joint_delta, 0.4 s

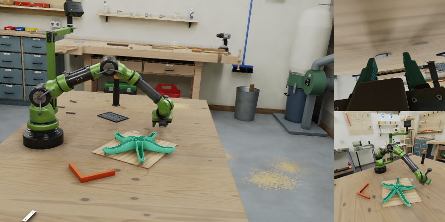R joints -8 59 4 70 32 73 40, 504 254 32, -11 73 -67, -99 -15 0, 50. Camera 527 -1404 626, 1 95 -30, 100 2 7

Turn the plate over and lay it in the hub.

R494481497543577418541500
